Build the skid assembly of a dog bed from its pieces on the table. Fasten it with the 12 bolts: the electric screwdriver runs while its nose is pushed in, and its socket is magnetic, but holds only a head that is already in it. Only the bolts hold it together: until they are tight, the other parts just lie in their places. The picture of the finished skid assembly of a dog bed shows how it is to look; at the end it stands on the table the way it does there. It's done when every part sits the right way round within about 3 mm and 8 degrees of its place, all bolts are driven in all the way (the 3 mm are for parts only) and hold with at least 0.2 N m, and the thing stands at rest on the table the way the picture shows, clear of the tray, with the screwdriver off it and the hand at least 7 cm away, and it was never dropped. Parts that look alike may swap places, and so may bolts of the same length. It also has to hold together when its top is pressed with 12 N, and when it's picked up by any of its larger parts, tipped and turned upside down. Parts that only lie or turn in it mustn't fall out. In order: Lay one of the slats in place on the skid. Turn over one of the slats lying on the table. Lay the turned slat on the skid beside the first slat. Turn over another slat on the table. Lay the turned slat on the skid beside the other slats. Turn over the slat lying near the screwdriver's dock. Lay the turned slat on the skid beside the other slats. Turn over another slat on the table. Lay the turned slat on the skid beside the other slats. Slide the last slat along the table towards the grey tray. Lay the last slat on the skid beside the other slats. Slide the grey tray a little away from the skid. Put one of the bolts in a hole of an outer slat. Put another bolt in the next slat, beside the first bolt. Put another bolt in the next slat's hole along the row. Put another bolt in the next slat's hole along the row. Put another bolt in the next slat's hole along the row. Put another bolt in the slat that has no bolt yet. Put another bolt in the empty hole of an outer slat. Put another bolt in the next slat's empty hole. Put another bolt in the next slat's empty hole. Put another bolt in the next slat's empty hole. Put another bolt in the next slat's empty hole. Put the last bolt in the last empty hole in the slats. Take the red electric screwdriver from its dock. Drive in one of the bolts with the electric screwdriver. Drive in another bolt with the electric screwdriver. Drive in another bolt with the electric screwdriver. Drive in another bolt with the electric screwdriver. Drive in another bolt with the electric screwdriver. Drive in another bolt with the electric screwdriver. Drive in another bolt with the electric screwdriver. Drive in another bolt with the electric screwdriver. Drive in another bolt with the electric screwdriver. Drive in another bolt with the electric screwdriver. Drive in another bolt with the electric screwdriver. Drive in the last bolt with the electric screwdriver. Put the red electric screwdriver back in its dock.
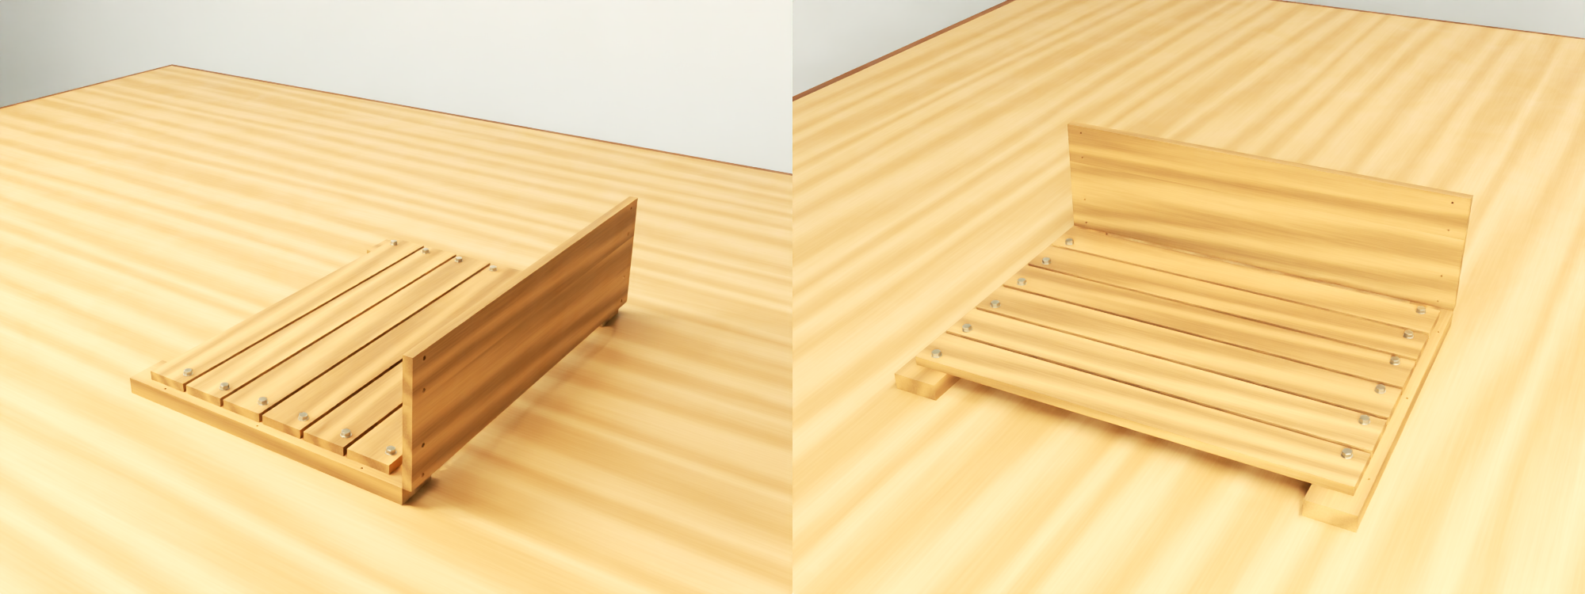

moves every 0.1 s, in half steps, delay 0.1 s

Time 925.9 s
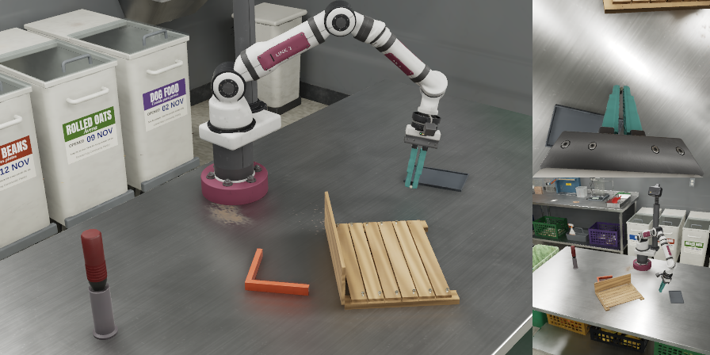C527 R581733684480595477403484518006

R488492440460502510500
R490490441460502510500
R489490443459502507500
R490488444459500507500
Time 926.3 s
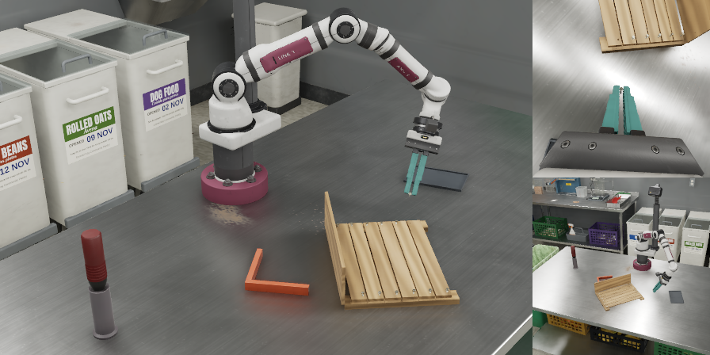C527 R579731672473584452405483525006

R491488447460500505500
R493488448459500504500
R494486450458500501500
R495486451459500500500
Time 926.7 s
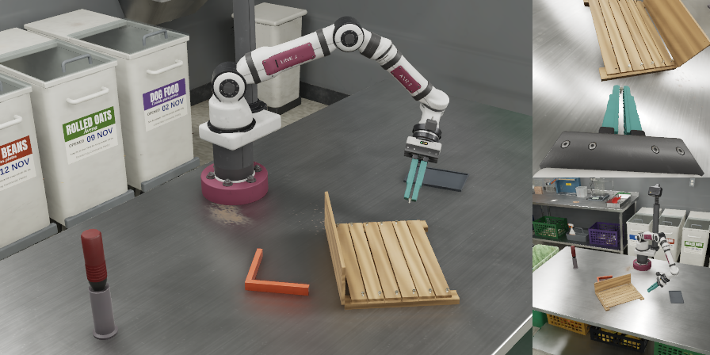C527 R577729660470566431405487529006

R498486455461498501500
R499488458462498499500
R498496462467496497500
R498508467474496497500
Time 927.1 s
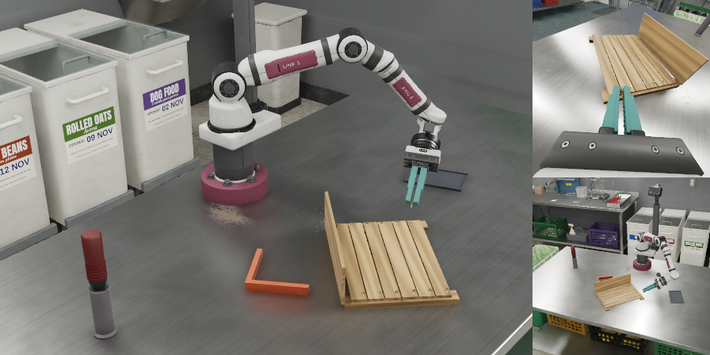C527 R576726651471546416405496531006

R497520473485498498500
R497524480494498499500
R497518489
hold
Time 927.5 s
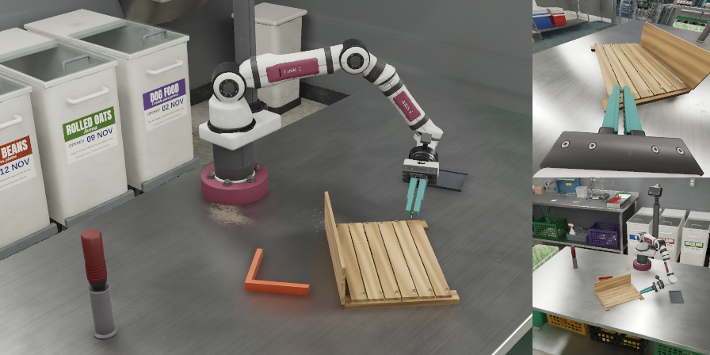C527 R576730645473537411404500529006

R500502500500500500500
hold
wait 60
R500502500
R498506499
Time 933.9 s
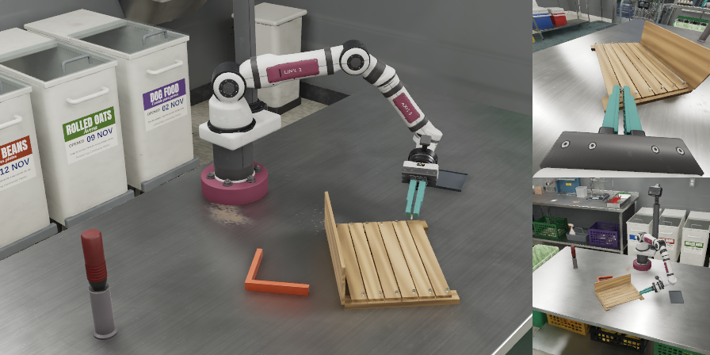C527 R576730645473537411404500529006

R497508501
R497508501499500502500
R500506500
R500506500
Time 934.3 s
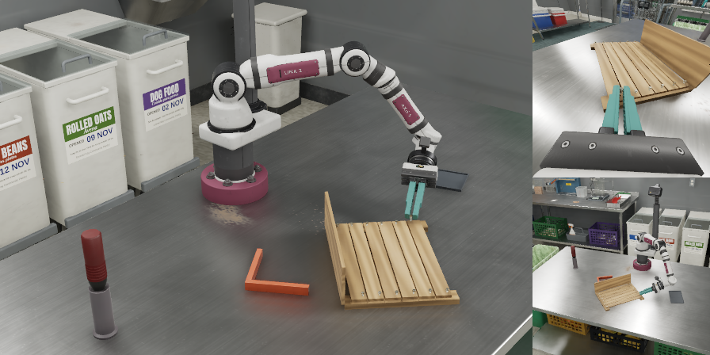C527 R575732645473537411404500529006

R500506500
R500506500
R500504500
R500504500
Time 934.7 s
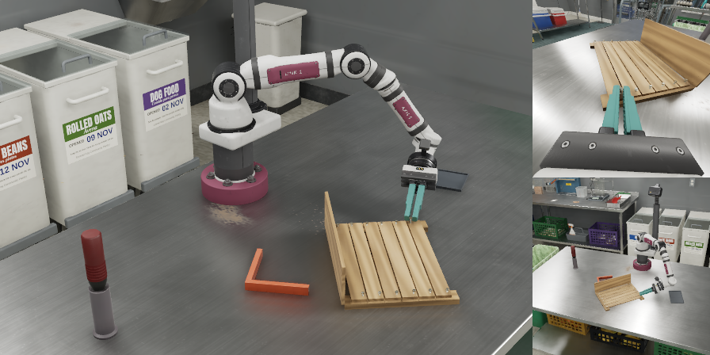C527 R575733645473537411404500529006

R500504500
R500504500
hold
hold
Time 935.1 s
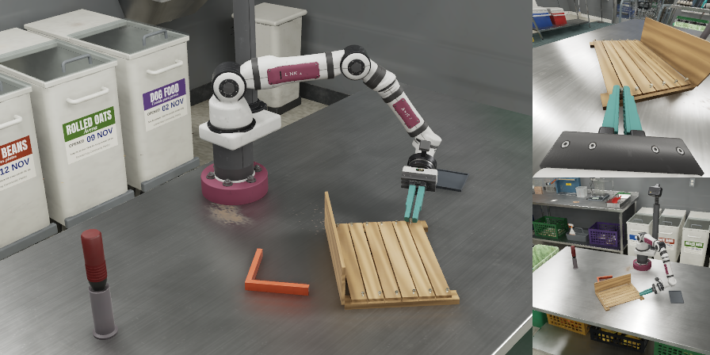C527 R575734645473537411404500529006

hold
hold
hold
hold
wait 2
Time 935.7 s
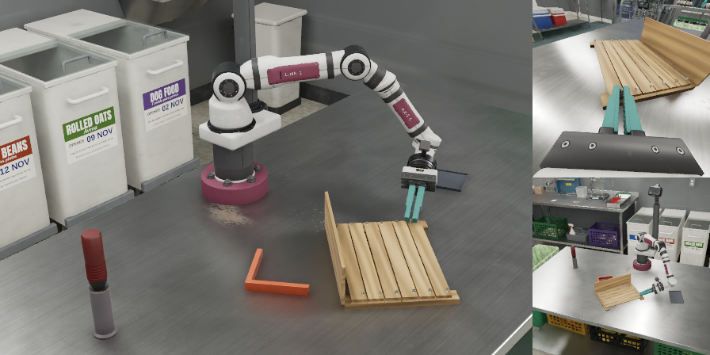C527 R575734645473537411404500529006

hold
hold
hold
hold
hold
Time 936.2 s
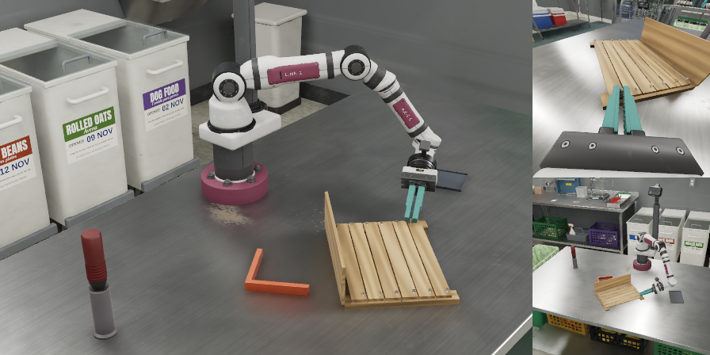C527 R575734645473537411404500529006

hold
hold
hold
hold
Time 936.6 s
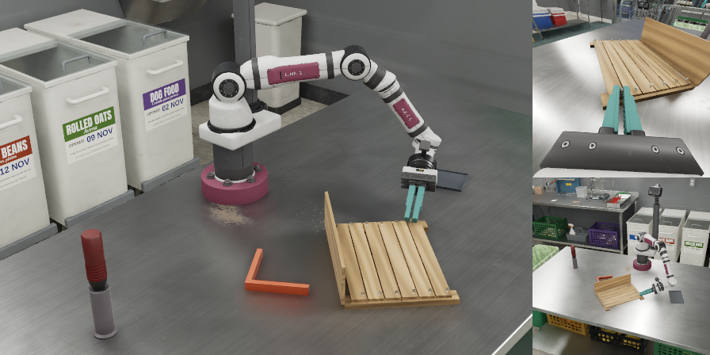C527 R575734645473537411404500529006

hold
hold
hold
hold
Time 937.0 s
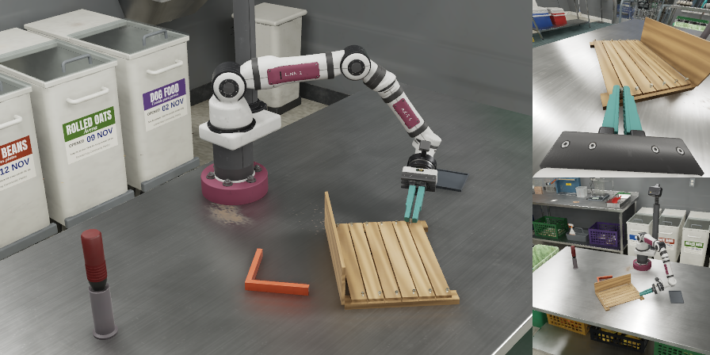C527 R575734645473537411404500529006

hold
hold
hold
hold
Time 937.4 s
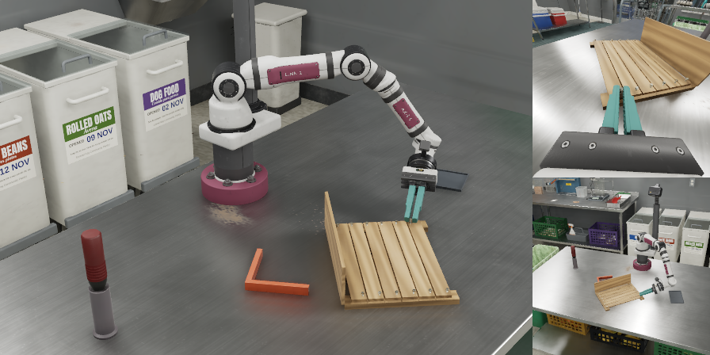C527 R575734645473537411404500529006

hold
hold
hold
hold
hold
